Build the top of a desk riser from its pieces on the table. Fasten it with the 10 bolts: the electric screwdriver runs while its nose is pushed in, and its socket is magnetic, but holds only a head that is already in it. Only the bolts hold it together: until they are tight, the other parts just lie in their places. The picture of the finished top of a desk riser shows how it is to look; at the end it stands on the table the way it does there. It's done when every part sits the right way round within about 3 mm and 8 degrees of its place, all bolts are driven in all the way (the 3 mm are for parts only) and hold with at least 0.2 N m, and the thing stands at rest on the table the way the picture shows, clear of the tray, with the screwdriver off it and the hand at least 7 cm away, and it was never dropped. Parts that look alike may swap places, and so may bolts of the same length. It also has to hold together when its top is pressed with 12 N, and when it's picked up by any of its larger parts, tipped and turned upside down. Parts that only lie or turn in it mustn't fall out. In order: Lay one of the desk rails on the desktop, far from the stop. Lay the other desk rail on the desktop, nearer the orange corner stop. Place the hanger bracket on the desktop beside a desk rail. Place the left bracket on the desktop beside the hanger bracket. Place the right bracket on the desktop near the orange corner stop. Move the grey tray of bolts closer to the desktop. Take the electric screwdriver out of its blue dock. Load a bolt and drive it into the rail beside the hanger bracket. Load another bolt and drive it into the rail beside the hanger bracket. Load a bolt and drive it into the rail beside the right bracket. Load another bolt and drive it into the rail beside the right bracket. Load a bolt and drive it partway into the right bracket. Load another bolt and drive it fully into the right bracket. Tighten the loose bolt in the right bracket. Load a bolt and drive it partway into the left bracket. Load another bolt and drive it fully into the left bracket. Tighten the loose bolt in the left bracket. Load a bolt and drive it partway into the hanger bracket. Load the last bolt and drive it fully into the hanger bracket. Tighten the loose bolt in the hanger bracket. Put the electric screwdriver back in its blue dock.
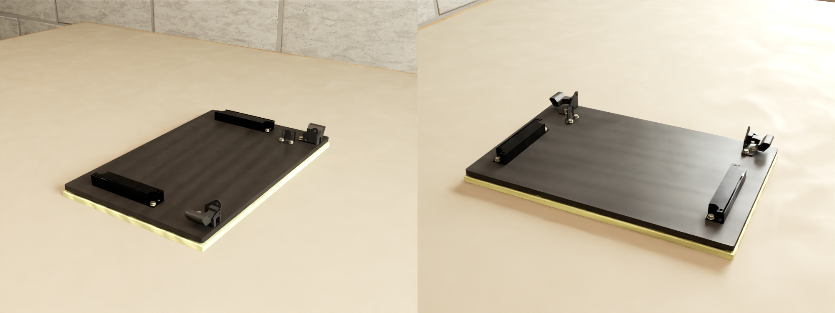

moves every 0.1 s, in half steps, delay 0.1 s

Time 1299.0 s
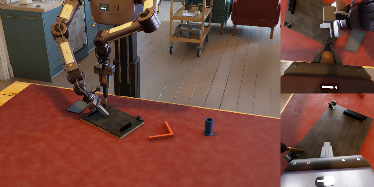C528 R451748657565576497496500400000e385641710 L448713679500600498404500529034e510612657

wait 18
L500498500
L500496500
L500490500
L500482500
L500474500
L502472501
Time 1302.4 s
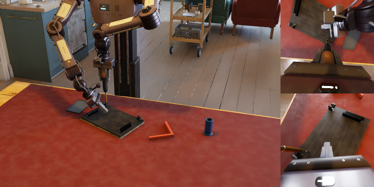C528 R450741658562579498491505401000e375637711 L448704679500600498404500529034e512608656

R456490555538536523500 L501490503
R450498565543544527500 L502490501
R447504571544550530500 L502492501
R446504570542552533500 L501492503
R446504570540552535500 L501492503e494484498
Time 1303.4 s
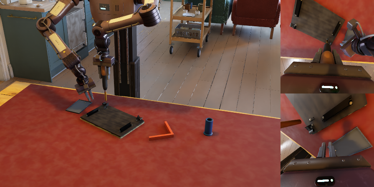C528 R423741692520596522411527464010e363637722 L448700678499600498405500531034e512604656

R462512553515544535500 L501466452502534525500
R470522539512534527500 L501458437503546534500
R483528523507520518500 L501452426501552538500
R493530512502508510500 L502452425498552540500
R498524506 L501456433494548539500
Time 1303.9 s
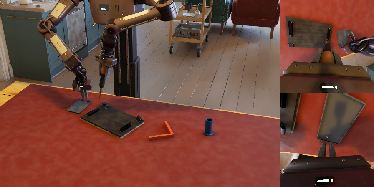C528 R413745704502595531400502502010e364641724 L447691664474596506425476562034e534598658

R498516504500502500500 L502462444495540533500
R499508502 L500470461494528524500
L500480476495516515500
L500490489497508507500
hold
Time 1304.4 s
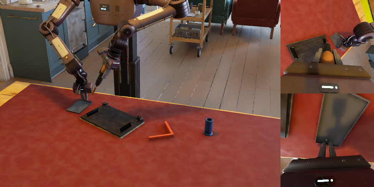C528 R412750705501595531400500504010e366643724 L448682650453587514457463582034e548596663

hold
hold
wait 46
R499500502
R499504502
R501508503
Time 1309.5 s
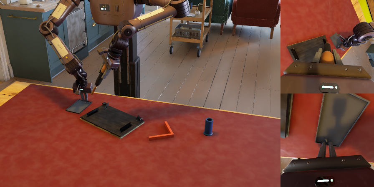C528 R412750705501595531400500503010e365643724 L448682649452587514458463583034e548596663

R501510503
R499510502
R499506502
hold
R501500503500500500490
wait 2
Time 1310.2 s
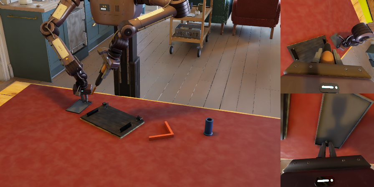C528 R412752705501595531400500503010e367644724 L448682649452587514458463583034e548596663

hold
hold
hold
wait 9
R499500502500500500514
R499500502500500500508
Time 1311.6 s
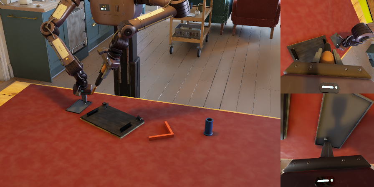C528 R412752705501595531400500503000e367644724 L448682649452587514458463583034e548596663

hold
hold
R498500504
hold
hold
hold
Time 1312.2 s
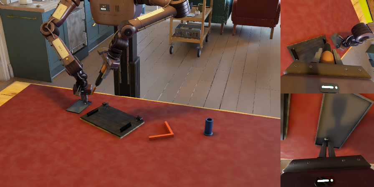C528 R412752705501595531400500503006e367644724 L448682649452587514458463583034e548596663

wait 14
R499496502498498499500
R498492504498496499494
R499488502496488498500
R499486502492478499500
R497488501487468499500
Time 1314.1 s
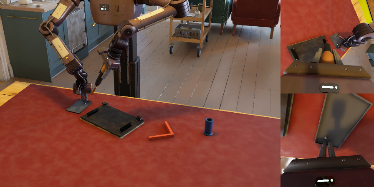C528 R412750705499596528400501494006e365642724 L448682649452587514458463583034e548596663

R497492503486462498500
R497496501488464497500
R498500499490470498500
R498502499494480499500
R499502502496490500500
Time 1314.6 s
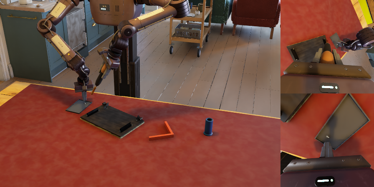C528 R411749704494598517406501466000e362640725 L448682649452587514458463583034e548596663

R499500502498496499500
hold
R499498502500500500500
hold
R501500503
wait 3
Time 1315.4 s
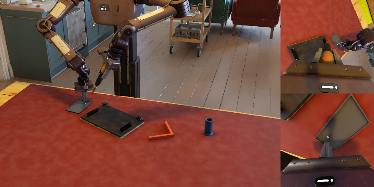C528 R411750704494598516407500463000e362640725 L448682649452587514458463583034e548596663

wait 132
R500498500498494499500
R499498497497484497514
R498498495494468493510
R497498492491454490500
R496498489490440489500e484472491
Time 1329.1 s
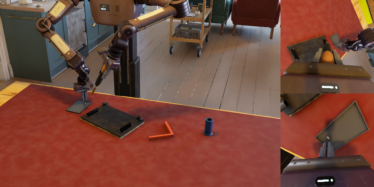C528 R411749703495599512415502447012e361639725 L448682649452587514458463583034e548596663

R494498489488430488500
R497500488489436491500
R497502492490448493500
R498502495493466495500
R498502499497484497500
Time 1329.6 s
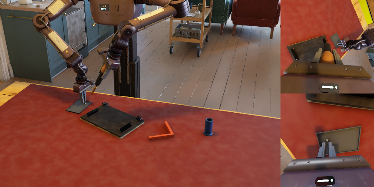C528 R410750700499600501456500410010e357632723 L448682649452587514458463583034e548596663

R500502500498494499500
hold
hold
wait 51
R499502502
R501506503
